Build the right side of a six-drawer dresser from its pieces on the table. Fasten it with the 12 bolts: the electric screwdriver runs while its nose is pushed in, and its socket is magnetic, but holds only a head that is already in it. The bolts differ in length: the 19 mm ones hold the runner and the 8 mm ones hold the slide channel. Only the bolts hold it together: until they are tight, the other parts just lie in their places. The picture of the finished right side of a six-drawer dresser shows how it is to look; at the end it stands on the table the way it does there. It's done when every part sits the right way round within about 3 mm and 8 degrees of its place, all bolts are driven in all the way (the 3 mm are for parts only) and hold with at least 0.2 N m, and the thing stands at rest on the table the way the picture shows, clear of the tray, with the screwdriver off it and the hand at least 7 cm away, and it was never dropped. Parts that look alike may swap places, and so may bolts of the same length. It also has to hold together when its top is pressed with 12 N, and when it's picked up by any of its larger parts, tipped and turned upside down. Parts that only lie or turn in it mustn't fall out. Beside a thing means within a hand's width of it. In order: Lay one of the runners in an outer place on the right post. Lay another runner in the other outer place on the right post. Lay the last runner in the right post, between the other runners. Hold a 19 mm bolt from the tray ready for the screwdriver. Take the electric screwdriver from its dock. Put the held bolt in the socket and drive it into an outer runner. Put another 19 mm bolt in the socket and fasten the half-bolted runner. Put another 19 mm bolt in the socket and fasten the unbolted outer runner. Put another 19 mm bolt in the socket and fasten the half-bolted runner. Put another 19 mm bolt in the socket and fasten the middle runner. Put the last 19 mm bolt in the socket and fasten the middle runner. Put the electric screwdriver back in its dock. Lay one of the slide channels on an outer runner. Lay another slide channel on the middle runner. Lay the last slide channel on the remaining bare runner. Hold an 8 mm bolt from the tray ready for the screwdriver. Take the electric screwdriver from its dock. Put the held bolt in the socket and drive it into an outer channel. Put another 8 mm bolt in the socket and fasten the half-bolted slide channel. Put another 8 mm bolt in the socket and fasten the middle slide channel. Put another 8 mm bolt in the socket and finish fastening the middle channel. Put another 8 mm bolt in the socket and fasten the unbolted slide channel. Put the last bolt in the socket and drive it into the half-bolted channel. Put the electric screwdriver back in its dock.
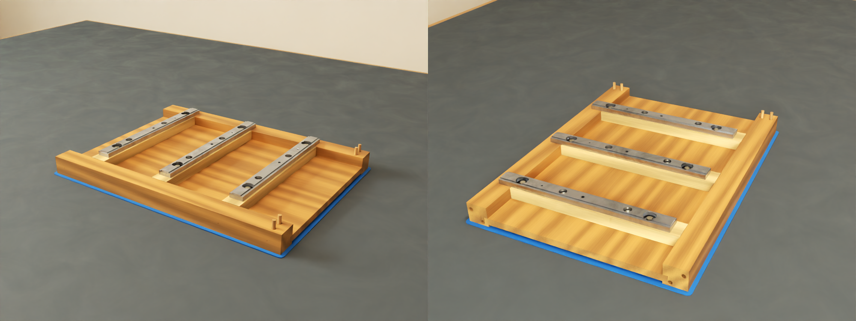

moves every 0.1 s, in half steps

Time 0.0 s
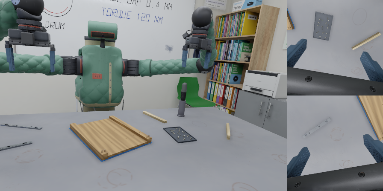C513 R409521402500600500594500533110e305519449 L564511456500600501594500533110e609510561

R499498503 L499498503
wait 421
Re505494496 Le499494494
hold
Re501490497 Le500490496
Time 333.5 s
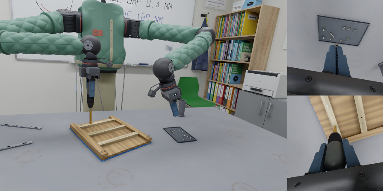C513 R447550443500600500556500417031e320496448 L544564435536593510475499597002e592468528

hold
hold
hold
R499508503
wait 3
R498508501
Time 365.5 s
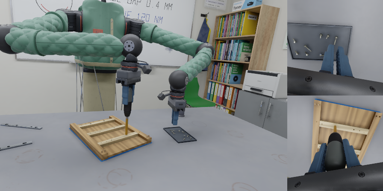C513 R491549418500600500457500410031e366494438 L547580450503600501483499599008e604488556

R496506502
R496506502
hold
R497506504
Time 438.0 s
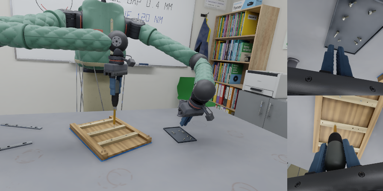C513 R475545436499600501457500410031e349488438 L556579448480588543409500459007e593506547

R499502503
R498504501
hold
R496502502
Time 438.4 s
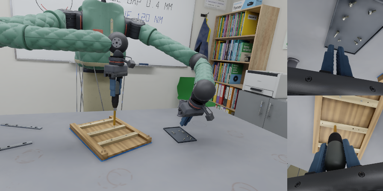C513 R476546436499600501457500410031e349489438 L556579448480588543409500459007e593506547

R498502501
R498502501
R499500503
R497500504
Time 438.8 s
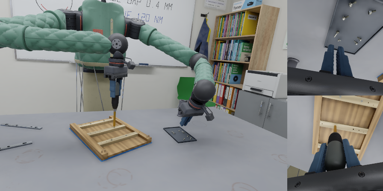C513 R476547436499600501457500410031e349489439 L556579448480588543409500459007e593506547

R497500504
hold
R496500502
hold
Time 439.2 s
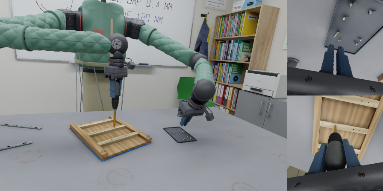C513 R476547436500600500457500410031e349489439 L556579449480588543409500459007e593506547

R497498499
R498498501
hold
hold
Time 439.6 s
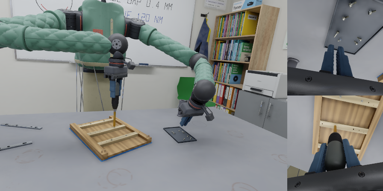C513 R476547436499600501457500410031e349489439 L556579449480588543409500459007e593506547

hold
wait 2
Re510540511
hold
hold
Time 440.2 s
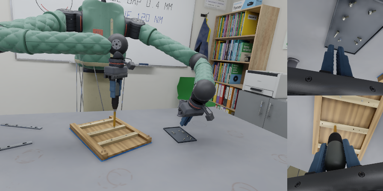C513 R476547436499600500457500410031e349494440 L556579448480588543409500459007e593506547

hold
hold
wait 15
R496496502
R495498503
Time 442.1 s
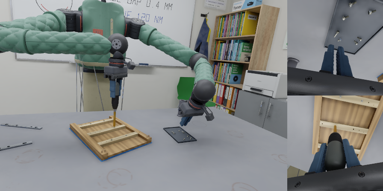C513 R476547436500600501457500410031e349494440 L556579448480588543409500459007e593506547

hold
hold
R498496501
hold
